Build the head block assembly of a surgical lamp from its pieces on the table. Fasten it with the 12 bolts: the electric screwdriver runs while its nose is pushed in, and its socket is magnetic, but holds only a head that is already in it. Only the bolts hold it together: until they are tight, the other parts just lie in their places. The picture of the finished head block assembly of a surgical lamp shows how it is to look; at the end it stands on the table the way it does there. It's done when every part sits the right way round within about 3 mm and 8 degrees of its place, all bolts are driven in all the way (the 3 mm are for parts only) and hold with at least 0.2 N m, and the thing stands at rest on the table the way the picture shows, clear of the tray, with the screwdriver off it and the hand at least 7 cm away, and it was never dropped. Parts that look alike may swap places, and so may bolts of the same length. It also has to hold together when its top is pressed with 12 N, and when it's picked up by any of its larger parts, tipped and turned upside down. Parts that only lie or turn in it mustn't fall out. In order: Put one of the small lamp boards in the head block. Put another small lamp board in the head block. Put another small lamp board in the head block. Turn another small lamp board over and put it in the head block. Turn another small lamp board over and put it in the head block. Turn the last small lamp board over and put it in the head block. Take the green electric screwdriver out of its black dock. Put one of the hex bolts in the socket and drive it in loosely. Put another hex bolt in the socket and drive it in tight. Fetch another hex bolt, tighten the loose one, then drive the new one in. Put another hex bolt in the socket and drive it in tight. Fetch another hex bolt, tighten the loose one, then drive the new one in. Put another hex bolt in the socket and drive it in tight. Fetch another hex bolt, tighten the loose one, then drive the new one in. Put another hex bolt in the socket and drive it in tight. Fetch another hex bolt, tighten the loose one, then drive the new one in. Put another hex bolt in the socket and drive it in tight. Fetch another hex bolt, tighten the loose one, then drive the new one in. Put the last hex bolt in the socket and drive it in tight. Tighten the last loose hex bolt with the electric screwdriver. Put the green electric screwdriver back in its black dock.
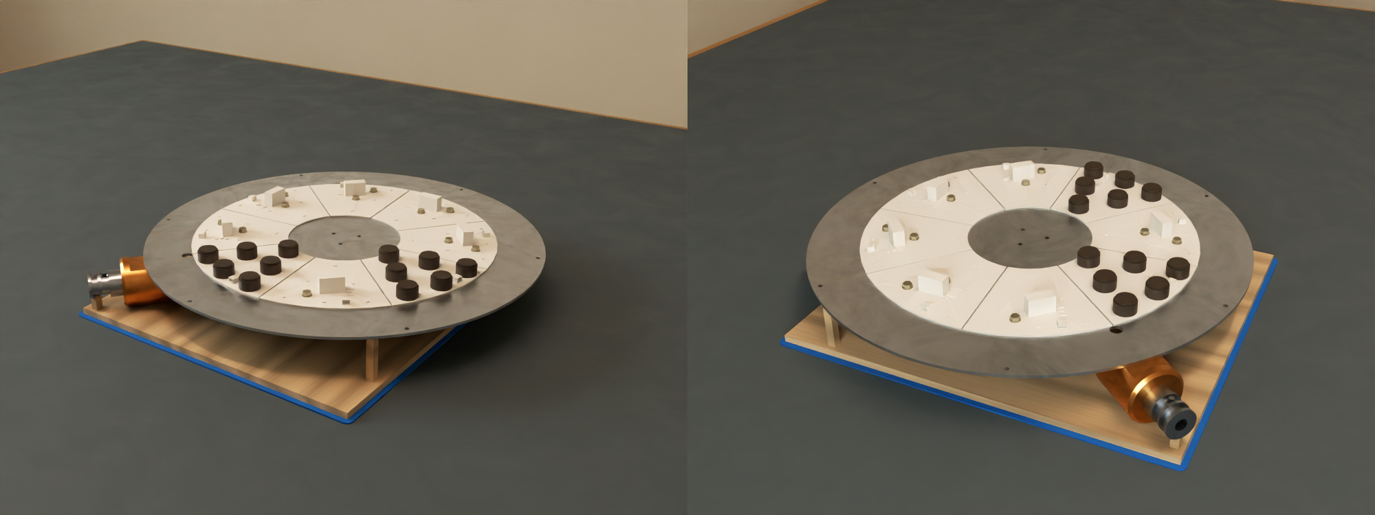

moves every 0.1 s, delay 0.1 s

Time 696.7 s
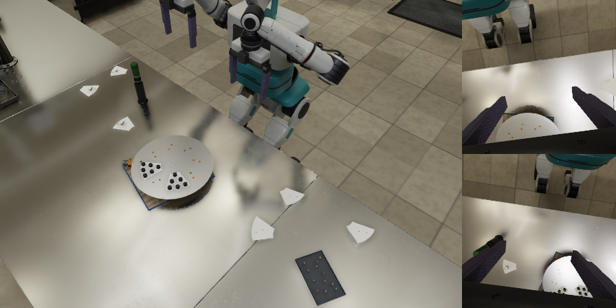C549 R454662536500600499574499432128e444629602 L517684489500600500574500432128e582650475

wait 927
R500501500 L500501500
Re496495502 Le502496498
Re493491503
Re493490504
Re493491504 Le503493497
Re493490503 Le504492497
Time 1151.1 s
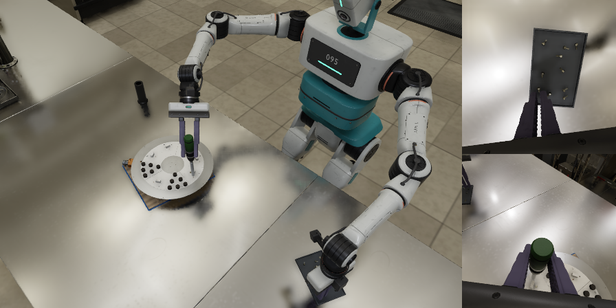C549 R468704426500571429400500500030e488653547 L569747331504600495584499554007e621667386

hold
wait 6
R500500500 L500501500500501500500
R500501500 L500504500500504500500
R500502500 L500506500500505500500
R500502500 L500506500
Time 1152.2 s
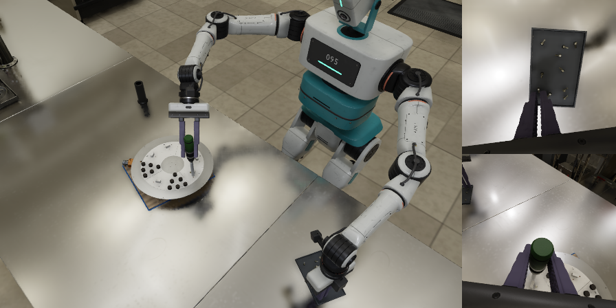C549 R468705426500571429400500500030e488653547 L569748331504600495586499551007e621668386

R500502500 L500505500
hold
R501500500
R501500501
R500500501e500496500
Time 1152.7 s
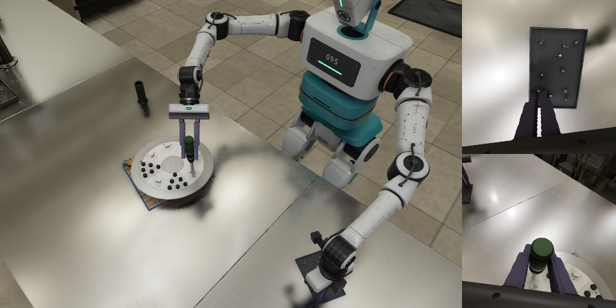C549 R468706426500571429400500500030e488653547 L569750331504600495587499550006e620669386

R499500500
R499500499
R500501500
R500501500
R500502500
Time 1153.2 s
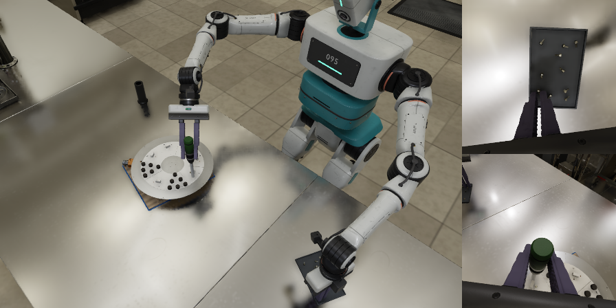C549 R467706426500571429400500500030e488653546 L569750331504600495587499550007e620669386

R501502500
R501502501
hold
hold
hold
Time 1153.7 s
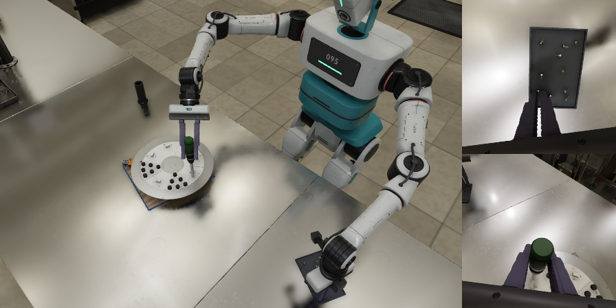C549 R468706426500570429400499500030e488653547 L569750331504600495587499550007e620669386

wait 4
L499500500500500500493
R500501500
R500499500
hold
R500499500
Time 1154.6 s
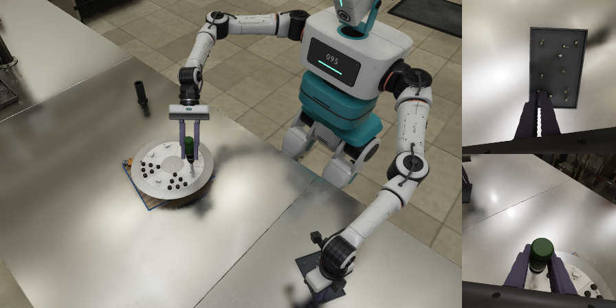C549 R468707426500571429400500500030e488653547 L569750331504600495587499550002e620669387

hold
R500500501
hold
R500501500
hold
R500502500
R500503500
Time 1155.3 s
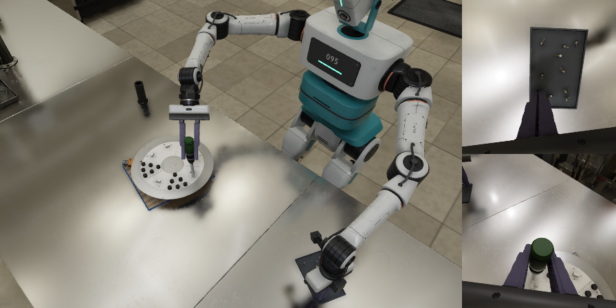C549 R468707426500571429400500500030e488653547 L569750331504600495587499550002e620669387

R500506500
R500507500
R500506500 L500501500
R500506500
hold
hold
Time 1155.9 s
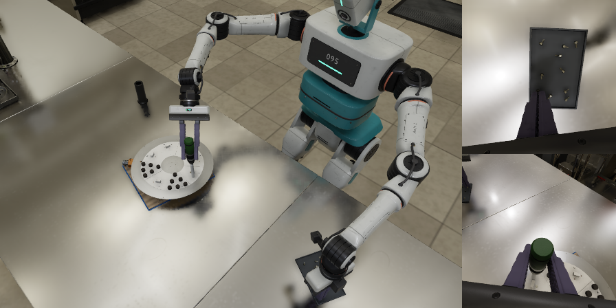C549 R468707426500571429400500500030e488653547 L569750331504600495587499550002e620669387

hold
hold
hold
hold
hold
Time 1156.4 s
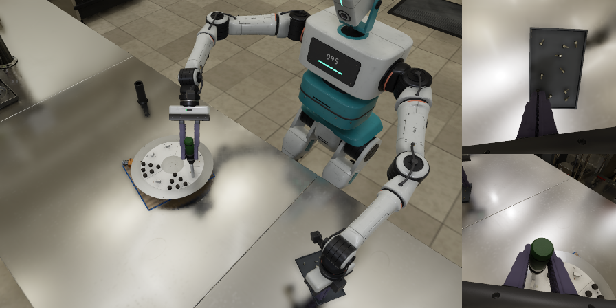C549 R468707426500571429400500500030e488653547 L569750331504600495587499550002e620669387

hold
hold
hold
R500506500
hold
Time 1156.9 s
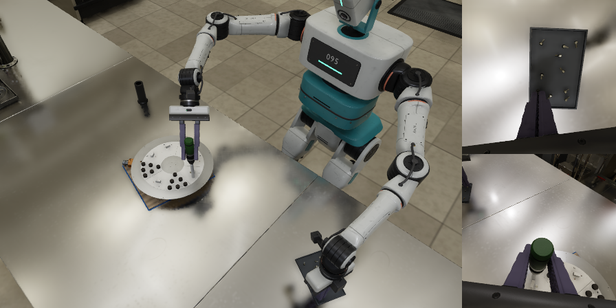C549 R468707426500571429400500500030e488654547 L569750331504600495587499550002e620669387

hold
hold
hold
hold
hold
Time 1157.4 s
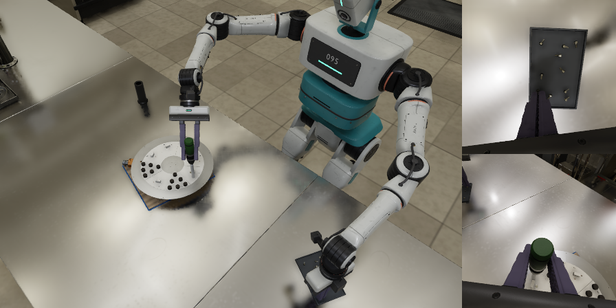C549 R468708426500571429400500500030e488654547 L569750331504600495587499550002e620669387

hold
hold
R500505501
hold
hold
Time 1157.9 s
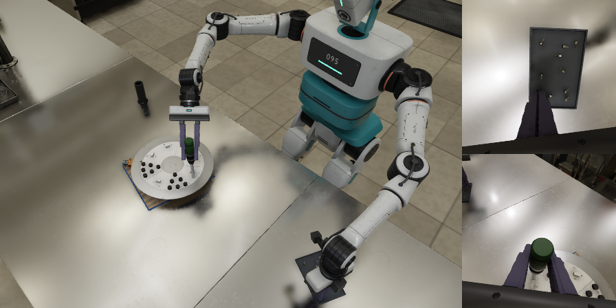C549 R468708426500570429400500500030e488654547 L569750331504600495587499550002e620669387

R500506500
hold
hold
hold
hold
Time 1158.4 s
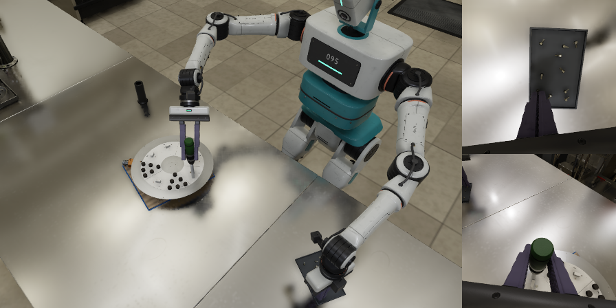C549 R468708426500570429400500500030e488654547 L569750331504600495587499550002e620669387

hold
hold
hold
hold
hold
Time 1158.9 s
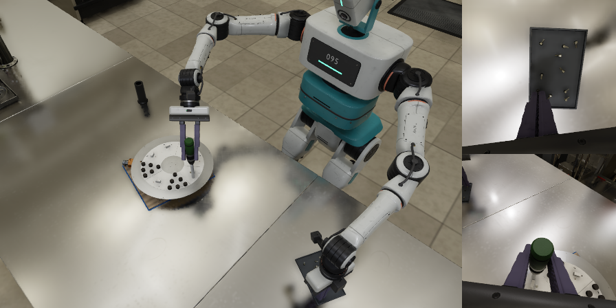C549 R468708426500570429400500500030e488654547 L569750331504600495587499550002e620669387

hold
hold
hold
hold
hold
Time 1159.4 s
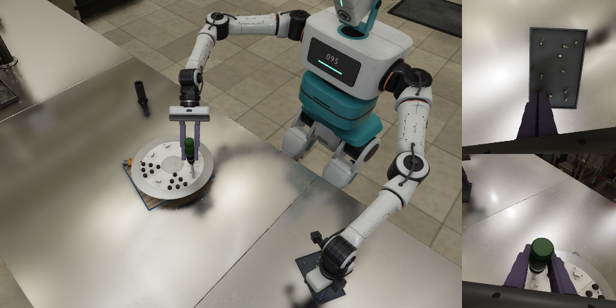C549 R468708426500570429400500500030e488654547 L569750331504600495587499550002e620669387

hold
hold
hold
hold
hold
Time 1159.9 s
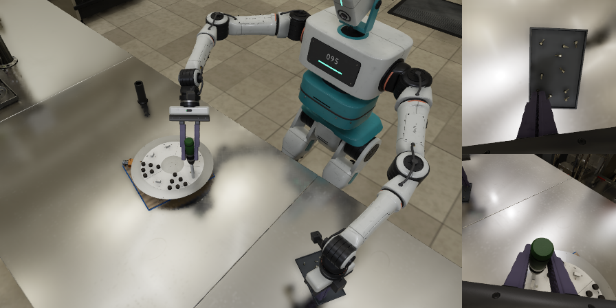C549 R468708426500570429400500500030e488654547 L569750331504600495587499550002e620669387

hold
hold
hold
hold
hold
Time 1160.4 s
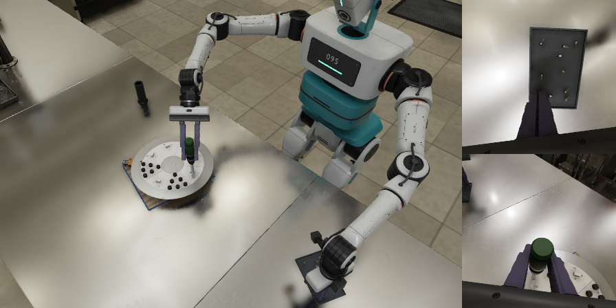C549 R468708426500570429400500500030e488654547 L569750331504600495587499550002e620669387

hold
hold
hold
hold
hold
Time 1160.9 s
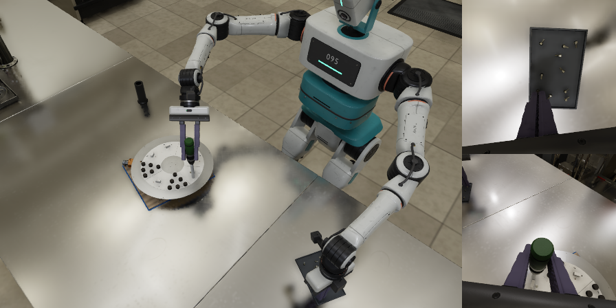C549 R468708426500570429400500500030e488654547 L569750331504600495587499550002e620669387

hold
hold
R500504500 L500499500
R500496501 L500491500
R499488503 L498484502
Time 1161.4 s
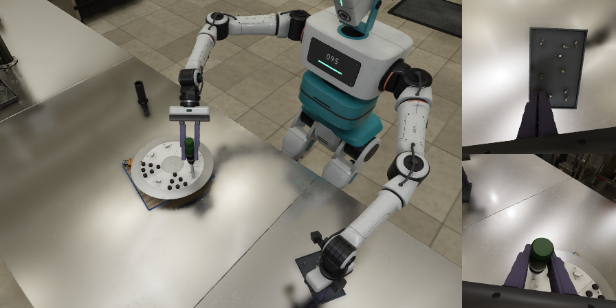C549 R468708426500570429400500500030e488654547 L569750331504600495587499550002e620669386

R495485510 L491480510503499502500
R491484516 L484478519507498505500
R493498514 L474484528510497508500
R497506506 L466491535512497510500
R499506502 L462494539513496511500
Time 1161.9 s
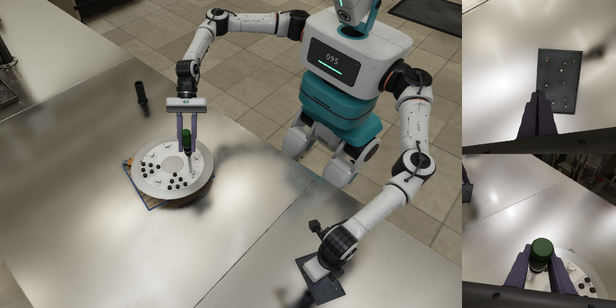C549 R465703432500571429400500500030e488652551 L562740339497600504585501552002e621665385

L462494541513496512500
L462494542513496512500
L462494541514496512500
L461494540514496512500
L461492539514496512500
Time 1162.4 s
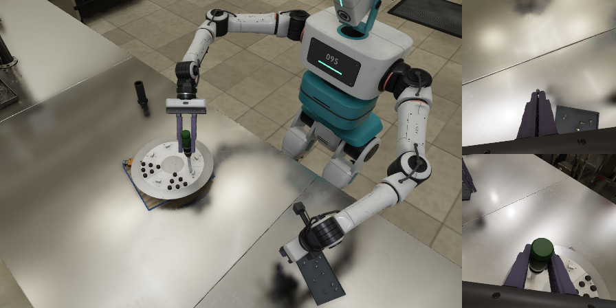C549 R465705432500571429400500500030e488653552 L541737362475593527581505559002e620669386

L462492539513496512500
L461492541513496511500
L461491540514496511500
L462491540514496512500
L462492540513496512500
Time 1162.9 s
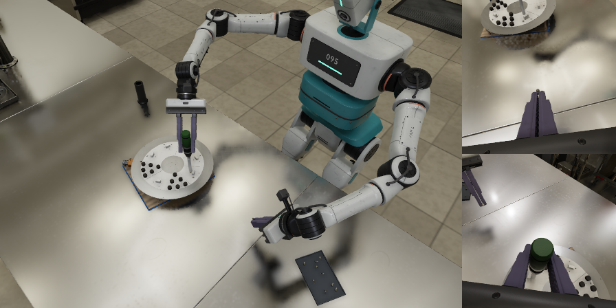C549 R465705432500571429400500500030e488653552 L519732384454576547575504566002e616676390

L462492539513496512500e493516509
L463491538513496512500
L463490538513496512500
L465490536513496511500
L468492532512496510500
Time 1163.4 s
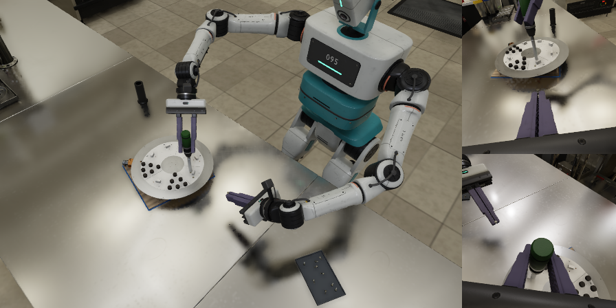C549 R465705432500571429400500500030e488653552 L498727407436550559569502573002e611686395

L476494523508497508500
L485496514505497505500
L493497507
L499499502501500501500
hold
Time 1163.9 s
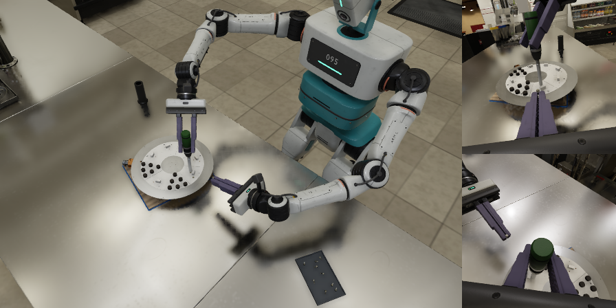C549 R465705432500571429400500500030e488653552 L487724418428533561565500576002e607692402

hold
L500500501
hold
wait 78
R500500500
R500502499
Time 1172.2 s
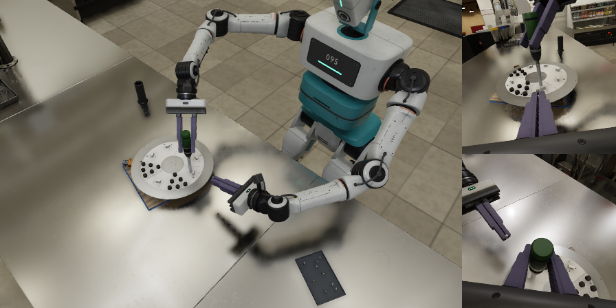C549 R465705432500571429400500500030e488653552 L487724418428532561565500576002e606692402

R500503499
R500502500
R500501500
R501500500
R501500501
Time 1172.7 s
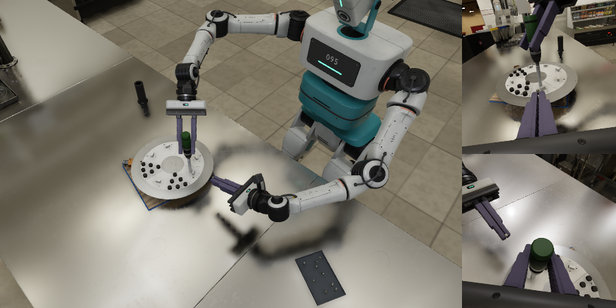C549 R465706432500571429400500500030e488654551 L487724418428533561565500576002e606692402

hold
R499501501
R500501500
R500503499
R501504500
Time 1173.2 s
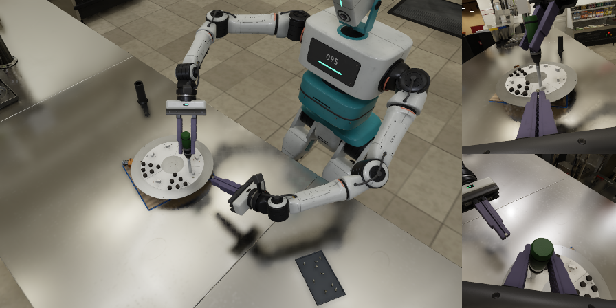C549 R465707432500571429400500500030e488654551 L487724418428532561565500576002e606692402

R501506500
R500508500
R500508500
hold
hold
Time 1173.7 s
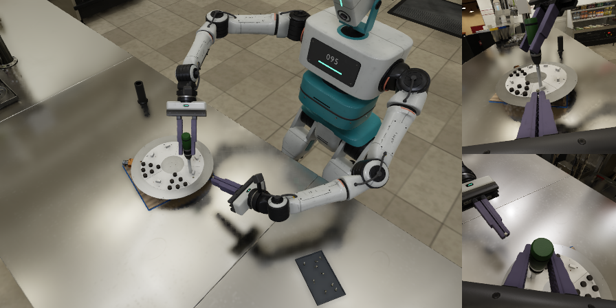C549 R465708432500571429400500500030e488654551 L487724418428532561565500576002e606692402

hold
hold
hold
hold
R500506500
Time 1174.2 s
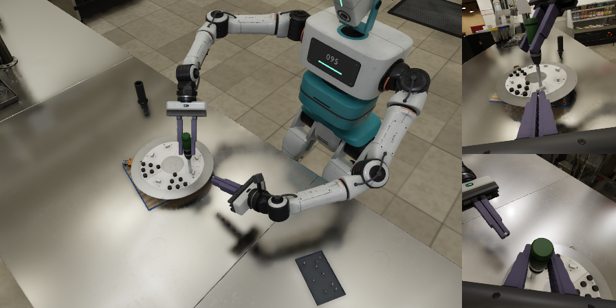C549 R465708432500571429400499500030e488654551 L487724418428532561565500576002e606692402

hold
hold
hold
hold
hold
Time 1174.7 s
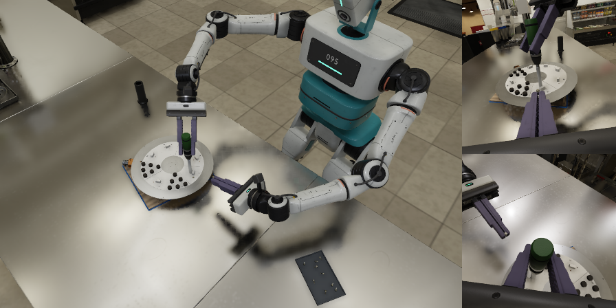C549 R465708432500571429400500500030e488655551 L487724418428532561565500576002e606692402

hold
hold
hold
R500506500
hold
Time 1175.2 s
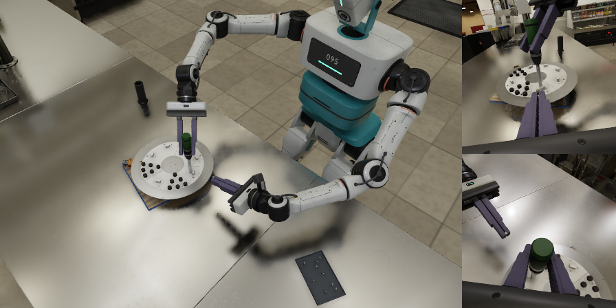C549 R465708432500571429400499499030e488655551 L487724418428532561565500576002e606692402

hold
hold
hold
hold
hold
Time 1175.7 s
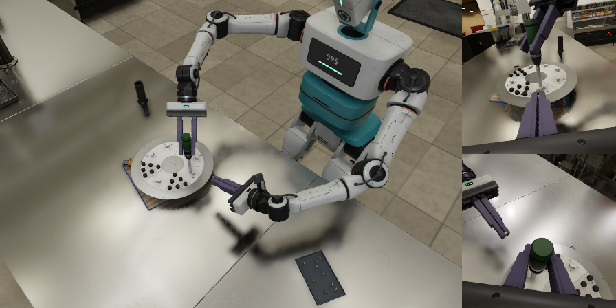C549 R465708432500571429400499500030e488655551 L487724418428532561565500576002e606692402

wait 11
R500501500
R500494500
R501483499500501500500
R503466497500502500500
R510460492500506500500
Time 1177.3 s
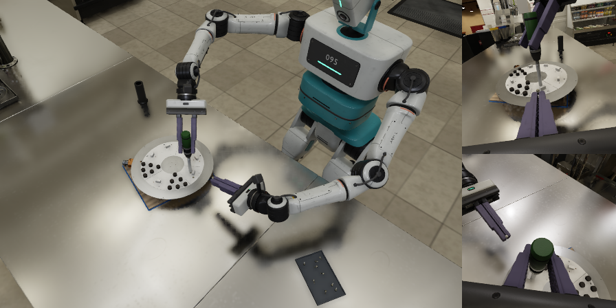C549 R465703431499571429400500501030e488653551 L487724418428533562565500576002e607692402

R518467483500512500500e503470490
R523473477500515500500
R524474475500517500500
R525475476500518500500
R525475476500518500500
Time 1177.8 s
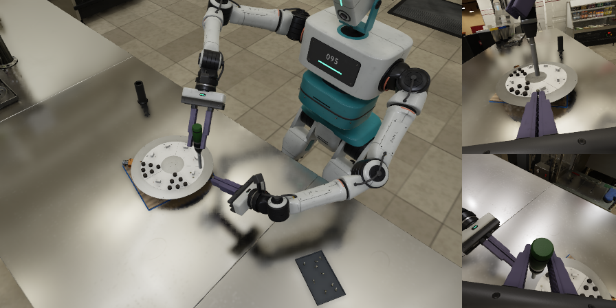C549 R476686421481571432403499526030e490638544 L487724418428532561565500576002e606692402

R521482480500515499500
R515492486500511499500
R508503492499507500500
R504512497
R502512500e500502498
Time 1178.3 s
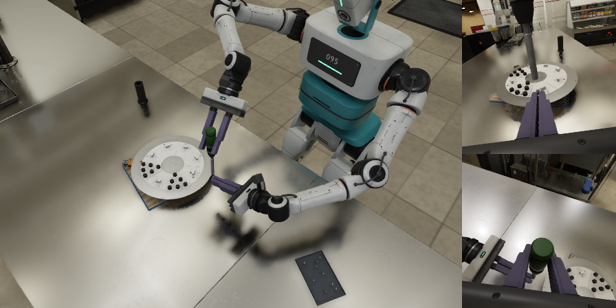C549 R484682412467571438411499546030e496629530 L487724418428532561565500576002e606692402

R500505500
R501500500
hold
hold
hold
hold
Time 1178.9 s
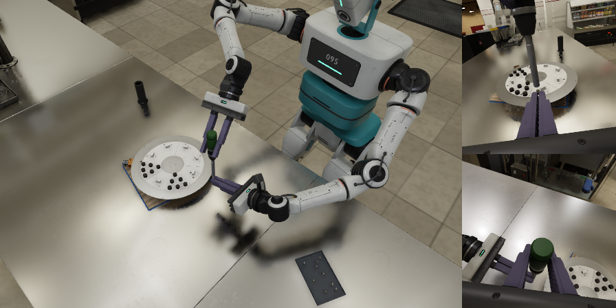C549 R484684412467571437411499546030e496629529 L487724418428532561565500576002e606692402

hold
hold
hold
hold
R500499500
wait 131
R500501501500499500500
R500503501500498500500
R500505501500498500500 L500499500
R500505500500498500500
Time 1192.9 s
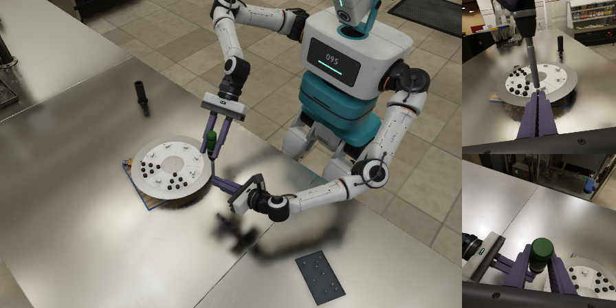C549 R484685412468571437410500544030e495630530 L487724418428532561565500576002e606692402

R500503500
R500501500
hold
R501500500
R501500501
R500500501
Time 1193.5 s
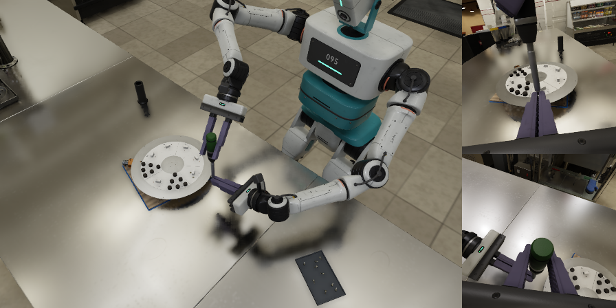C549 R484687412469571436410500543030e495631530 L487724418428533561565500576002e606692402

R500501501
R500501500500499500500
R501501500500495500500
R502500499500490500500 L500499500
R502500499500487500500
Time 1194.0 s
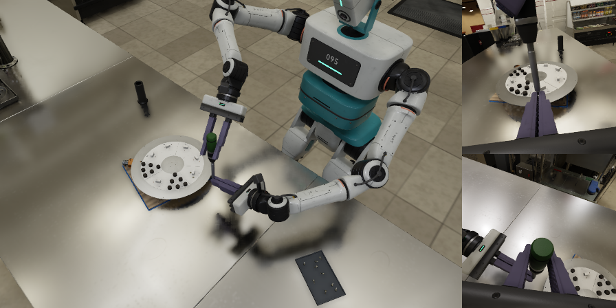C549 R485687412471571435408500540030e494632531 L487724418428533561565500576002e606692402

R503500499500486500500
R503500500500486500500
R503499500500486500500
R503499500500487500500
R503499500500487500500
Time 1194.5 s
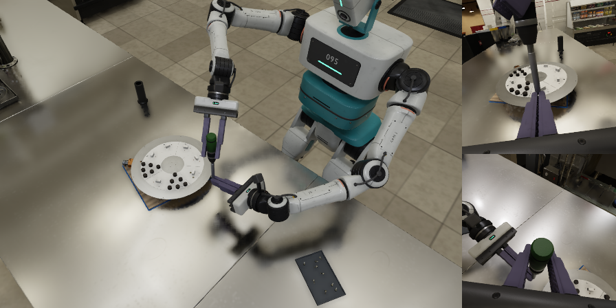C549 R486687412489571430401500515030e492637535 L487724418428533561565500576001e606692402

R502499500500492500500
R501499500500497500500
hold
hold
hold
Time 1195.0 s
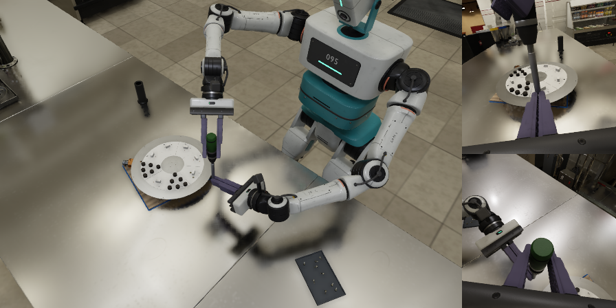C549 R487687412498571429400500502030e491641535 L487724418428532561565500576001e606692402

hold
hold
hold
hold
hold
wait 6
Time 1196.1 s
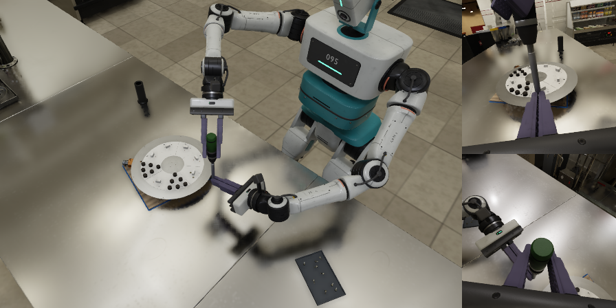C549 R487687412498571429400500502030e491640535 L487724418428532561565500576001e606692402

hold
hold
hold
hold
hold
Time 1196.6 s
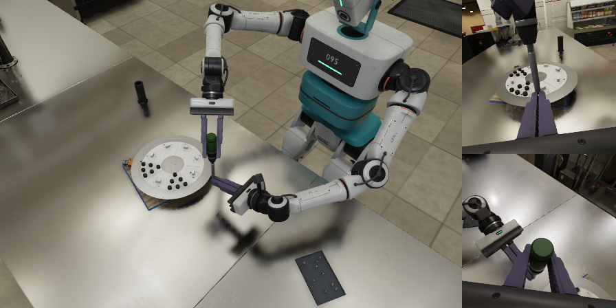C549 R487687412498571429400500502030e491640535 L487724418428532561565500576002e606692402

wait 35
L500500500500500500514
L500500500500500500508
hold
hold
hold
R500495501 L505500496499500500500
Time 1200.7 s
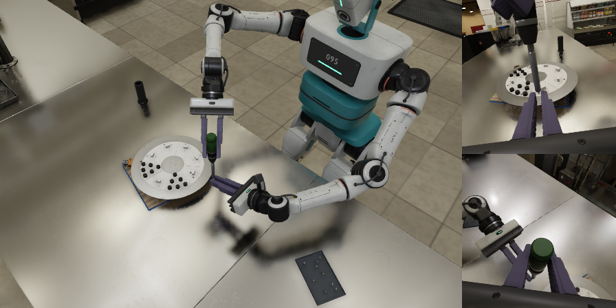C549 R487687412498571429400500502030e491640535 L487724418428532562565500576010e606692402

R498490503 L512500491499500499500
R492493513 L521502482496502497500
R485502525e495500524 L528505476492504495500
R479509535 L531507471488506492500
R477512540 L533507469486507491500
